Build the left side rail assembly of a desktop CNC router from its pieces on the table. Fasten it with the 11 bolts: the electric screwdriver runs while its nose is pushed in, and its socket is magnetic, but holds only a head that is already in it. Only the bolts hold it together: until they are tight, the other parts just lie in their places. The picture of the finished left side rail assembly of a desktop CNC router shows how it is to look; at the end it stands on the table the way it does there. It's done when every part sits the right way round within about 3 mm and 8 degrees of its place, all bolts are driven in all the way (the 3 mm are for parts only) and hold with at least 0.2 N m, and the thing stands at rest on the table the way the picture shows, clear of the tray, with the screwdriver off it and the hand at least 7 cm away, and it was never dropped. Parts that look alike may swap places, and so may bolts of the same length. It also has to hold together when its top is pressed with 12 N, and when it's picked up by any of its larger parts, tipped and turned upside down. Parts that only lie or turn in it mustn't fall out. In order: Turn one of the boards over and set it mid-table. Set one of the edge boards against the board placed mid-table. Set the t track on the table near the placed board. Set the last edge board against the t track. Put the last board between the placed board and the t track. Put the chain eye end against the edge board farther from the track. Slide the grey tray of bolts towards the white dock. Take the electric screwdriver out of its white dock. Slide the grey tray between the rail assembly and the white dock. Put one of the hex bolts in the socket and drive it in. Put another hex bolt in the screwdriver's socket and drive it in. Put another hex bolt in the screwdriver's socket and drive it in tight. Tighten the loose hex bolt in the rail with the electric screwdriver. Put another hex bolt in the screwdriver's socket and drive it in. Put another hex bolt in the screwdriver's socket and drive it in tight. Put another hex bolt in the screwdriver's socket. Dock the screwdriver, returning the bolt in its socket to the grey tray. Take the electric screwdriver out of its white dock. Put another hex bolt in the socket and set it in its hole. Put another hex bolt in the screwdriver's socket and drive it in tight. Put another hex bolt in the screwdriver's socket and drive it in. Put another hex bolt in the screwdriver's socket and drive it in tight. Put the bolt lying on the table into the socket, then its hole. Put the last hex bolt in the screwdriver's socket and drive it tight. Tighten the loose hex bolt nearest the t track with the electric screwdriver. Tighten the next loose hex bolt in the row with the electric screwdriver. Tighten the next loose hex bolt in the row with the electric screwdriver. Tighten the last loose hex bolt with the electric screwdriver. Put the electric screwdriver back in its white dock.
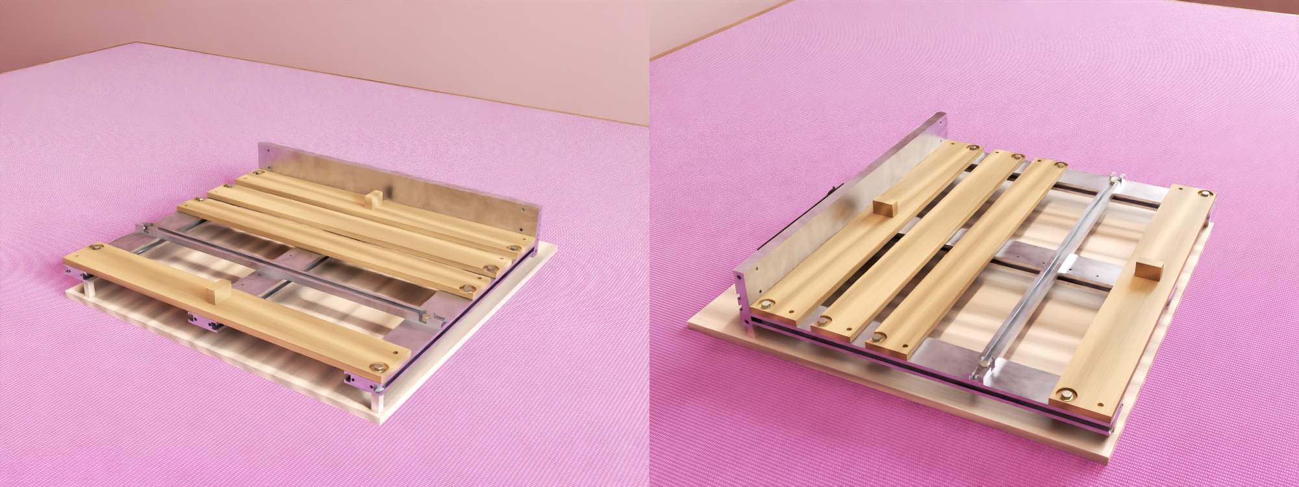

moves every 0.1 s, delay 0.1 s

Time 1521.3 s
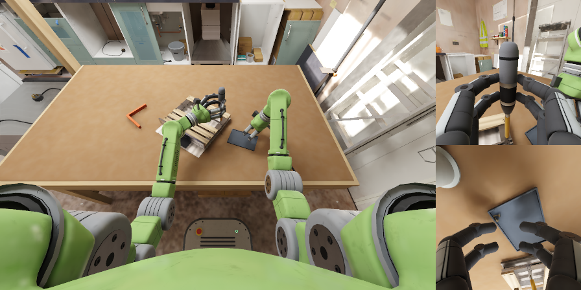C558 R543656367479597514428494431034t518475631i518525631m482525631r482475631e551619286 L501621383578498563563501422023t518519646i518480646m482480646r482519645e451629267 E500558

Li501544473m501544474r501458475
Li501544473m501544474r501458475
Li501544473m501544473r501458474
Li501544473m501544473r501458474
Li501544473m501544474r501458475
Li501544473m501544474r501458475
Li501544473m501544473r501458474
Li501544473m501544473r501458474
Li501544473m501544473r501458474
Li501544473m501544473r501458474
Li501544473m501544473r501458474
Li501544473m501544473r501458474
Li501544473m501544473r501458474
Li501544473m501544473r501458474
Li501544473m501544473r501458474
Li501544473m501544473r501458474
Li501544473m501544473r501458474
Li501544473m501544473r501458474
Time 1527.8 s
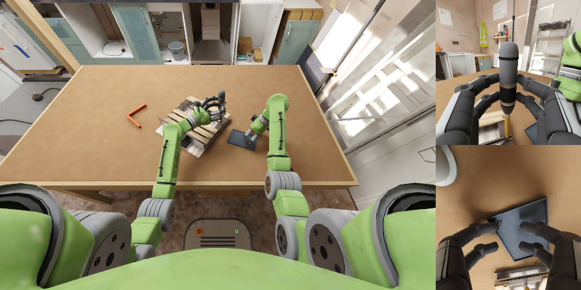C558 R543663366477597511436494424034t518475631i518525631m482525631r482475631e551621286 L501624383578498563563501422023t518519646i518480646m482480646r482519645e450629266 E500558

L500501499i501544473m501544473r501459475
Li501544473m501544473r501459475
L500500499i501544473m501544473r501459475
Li501544473m501544473r501459475
Li501544473m501544473r501459475
Li501544473m501544473r501459475
Li501544473m501544473r501459475
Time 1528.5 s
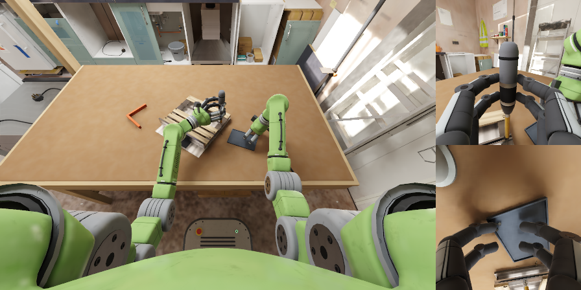C558 R543663366477597511436494424034t518475631i518525631m482525631r482475631e551621286 L501625383578498563563501422023t518519646i518480646m482480646r482519645e451630266 E500558

Li501544473m501544473r501459475
Li501544473m501544473r501459475
Li501544473m501544473r501459475
Li501544473m501544473r501459475
Li501544473m501544473r501459475
Li501544473m501544473r501459475
Li501544473m501544473r501459475
Li501544473m501544473r501459475
Li501544473m501544473r501459475
Li501544473m501544473r501459475
Li501544473m501544473r501459475
Li501544473m501544473r501459475
Li501544473m501544473r501459475
Li501544473m501544473r501459475
Li501544473m501544473r501459475
Li501544473m501544473r501459475
Li501544473m501544473r501459475
Li501544473m501544473r501459475
Li501544473m501544473r501459475
Li501544473m501544473r501459475
Li501544473m501544473r501459475
Li501544473m501544473r501459475
Li501544473m501544473r501459475
Li501544473m501544473r501459475
Li501544473m501544473r501459475
Li501544473m501544473r501459475
Li501544473m501544473r501459475
Li501544473m501544473r501459475
L500498499i501544473m501544473r501459475
L500496499i501544473m501544473r501459475
L500495499i501544473m501544473r501459475
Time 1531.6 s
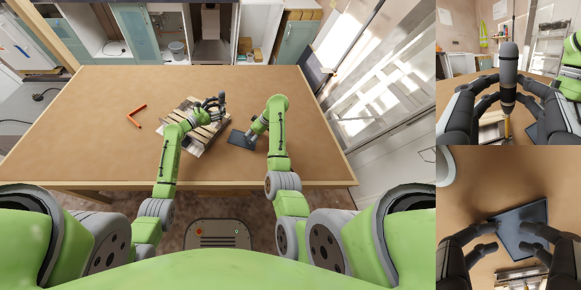C558 R543663366477597511436494424034t518475631i518525631m482525631r482475631e551621286 L501625383578498563563501422023t518519646i518480646m482480646r482519645e451630267 E500558

L499494499i501544473m501544473r501459475
L499496499i501544473m501544473r501459475
L499498499i501544473m501544473r501459475
L499500499i501544473m501544473r501459475
L500501499i501544473m501544473r501459475
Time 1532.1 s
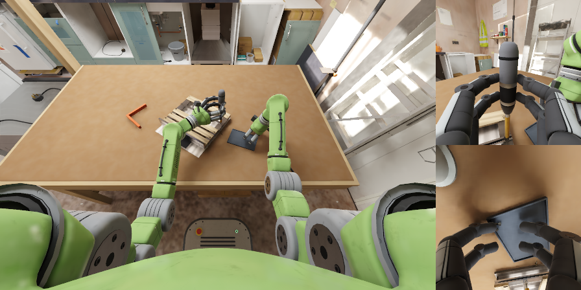C558 R543663366477597511436494424034t518475631i518525631m482525631r482475631e551621286 L501624383578498563563501422023t518519646i518480646m482480646r482519645e450629266 E500558

L500501499i501544473m501544473r501459475
L500501499i501544473m501544473r501459475
Li501544473m501544473r501459475
Li501544473m501544473r501459475
Li501544473m501544473r501459475
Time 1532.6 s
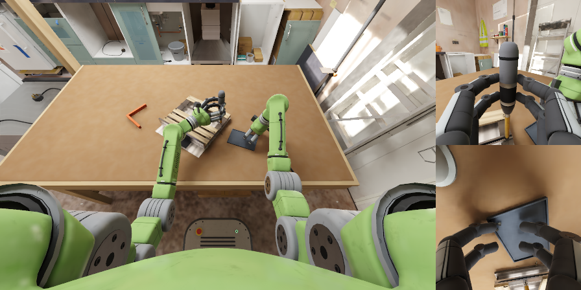C558 R543663366477597511436494424034t518475631i518525631m482525631r482475631e551621286 L501625383578498563563501422023t518519646i518480646m482480646r482519645e450630266 E500558

Li501544473m501544473r501459475
Li501544473m501544473r501459475
Li501544473m501544473r501459475
Li501544473m501544473r501459475
Li501544473m501544473r501459475
Li501544473m501544473r501459475
Li501544473m501544473r501459475
Li501544473m501544473r501459475
Li501544473m501544473r501459475
Li501544473m501544473r501459475
Li501544473m501544473r501459475
Li501544473m501544473r501459475
Li501544473m501544473r501459475
Li501544473m501544473r501459475
Li501544473m501544473r501459475
Li501544473m501544473r501459475
Li501544473m501544473r501459475
Li501544473m501544473r501459475
Li501544473m501544473r501459475
Li501544473m501544473r501459475
Li501544473m501544473r501459475
Li501544473m501544473r501459475
Li501544473m501544473r501459475
Li501544473m501544473r501459475
Li501544473m501544473r501459475
Li501544473m501544473r501459475
Li501544473m501544473r501459475
Li501544473m501544473r501459475
Li501544473m501544473r501459475
Li501544473m501544473r501459475
Li501544473m501544473r501459475
Li501544473m501544473r501459475
Li501544473m501544473r501459475
Li501544473m501544473r501459475
Li501544473m501544473r501459475
Li501544473m501544473r501459475
L499499499i501544473m501544473r501459475
Li501544473m501544473r501459475
L499500500i501544473m501544473r501459475
L500502500i501544473m501544473r501459475
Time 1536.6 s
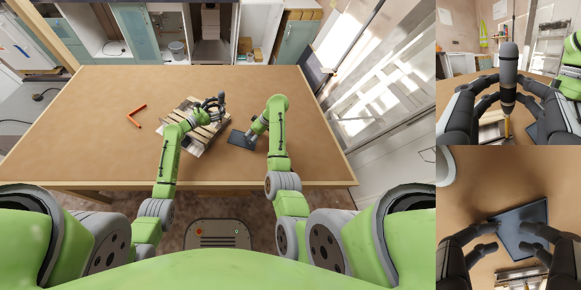C558 R543663366477597511436494424034t518475631i518525631m482525631r482475631e551621286 L501625383578498563563501422023t518519646i518480646m482480646r482519645e450630266 E500558

L500504499i501544473m501544472r501459475
L500505499i501544473m501544472r501459475
L500505499i501544473m501544473r501459475
Li501544473m501544473r501459475
Li501544473m501544473r501459475
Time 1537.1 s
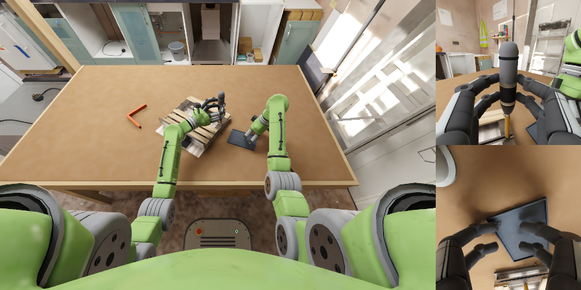C558 R543663367477597511436494424034t518475631i518525631m482525631r482475631e551621286 L501626384578497563563502422023t518519646i518480646m482480646r482519645e450630267 E500558

L501504499i501544473m501544473r501459475
Li501544473m501544473r501459475
L500504498i501544473m501544473r501459475
Li501544473m501544472r501459475
Li501544473m501544472r501459475
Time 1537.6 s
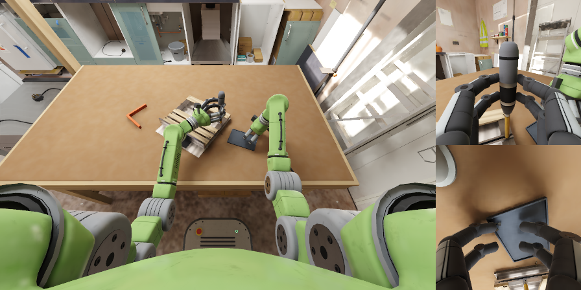C558 R543663367477597511436494424034t518475631i518525631m482525631r482475631e551621286 L501627384578497563563502422023t518519646i518480646m482480646r482519645e450630267 E500558

R500499500 Li501544473m501544472r501459475
Li501544473m501544472r501459475
Li501544473m501544472r501459475
Li501544473m501544472r501459475
R499500498 Li501544473m501544472r501459475
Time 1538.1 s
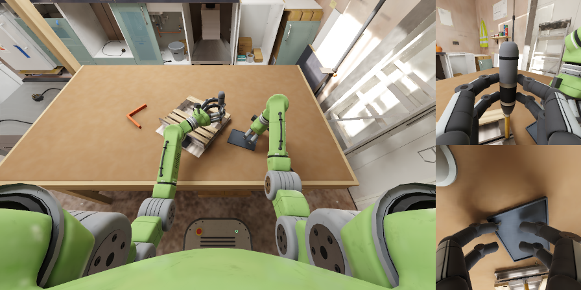C558 R543663367477597511436494424034t518475631i518525631m482525631r482475631e551621286 L501627384578497563563502422023t518519646i518480646m482480646r482519645e450630267 E500558

R498500496 Li501544473m501544472r501459475
R497499495 Li501544473m501544472r501459475
R496498495 Li501544473m501544472r501459475
R496499495 Li501544473m501544472r501459475
R497500494 Li501544473m501544472r501459475
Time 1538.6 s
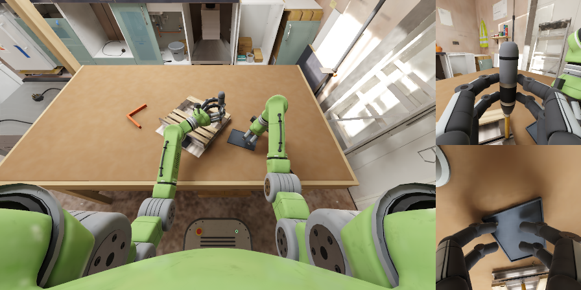C557 R541662365477597511436494424034t518475631i518525631m482525631r482475631e551621285 L501627384578497563563502422023t518519646i518480646m482480646r482519645e450630267 E500558

R497500495 Li501544473m501544472r501459475
R496499496 Li501544473m501544472r501459475
R496499495 Li501544473m501544472r501459475
R497499494 Li501544473m501544472r501459475
R497499495 Li501544473m501544472r501459475
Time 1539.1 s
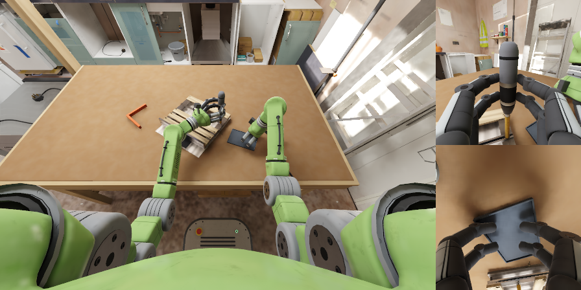C558 R540663362478597511436494424034t518475631i518525631m482525631r482475631e550622283 L501627384578497563563502422023t518519646i518480646m482480646r482519645e450630267 E500558

R497498496 Li501544473m501544472r501459475
R499494498 Li501544473m501544472r501459475
R501489500 Li501544473m501544472r501459475
R502486501 Li501544473m501544472r501459475
R502486501 Li501544473m501544472r501459475
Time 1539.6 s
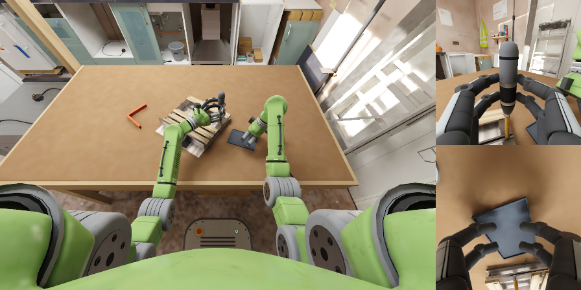C557 R539659361477597511436494424034t518475631i518525631m482525631r482475631e550621282 L501627384578497563563502422023t518519646i518480646m482480646r482519645e450630267 E500558

R501491500 Li501544473m501544472r501459475
R500496500 Li501544473m501544472r501459475
Li501544473m501544472r501459475
Li501544473m501544472r501459475
Li501544473m501544472r501459475
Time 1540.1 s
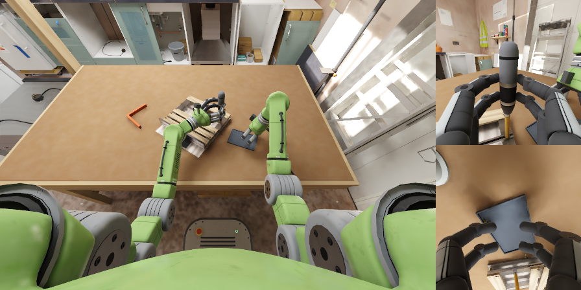C557 R539656362477597511436494424034t518475631i518525631m482525631r482475631e550619283 L501627384578497563563502422023t518519646i518480646m482480646r482519645e450630267 E500558

Li501544473m501544472r501459475
Li501544473m501544472r501459475
Li501544473m501544472r501459475
Li501544473m501544472r501459475
Li501544473m501544472r501459475
